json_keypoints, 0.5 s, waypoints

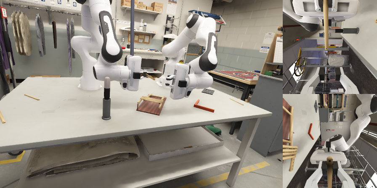R 477 -79 216, -1 100 -1, -1 1 100, 11. L 607 8 207, 0 -100 0, 0 0 -100, 20. Camera 1293 -425 406, -87 36 -33, 35 93 10
{"right": {"points": [479.1, -199.1, 218.1, 477.6, -79.3, 201.1, 477.4, -78.9, 231.7]}, "left": {"points": [606.8, 128.3, 207.3, 606.7, 8.3, 187.2, 606.7, 8.2, 227.0]}}

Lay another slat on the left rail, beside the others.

{"right": {"points": [477.8, -191.9, 204.6, 478.7, -71.8, 190.9, 478.6, -71.9, 219.0]}, "left": {"points": [606.7, 128.0, 207.2, 606.5, 8.0, 187.2, 606.5, 7.9, 227.0]}}
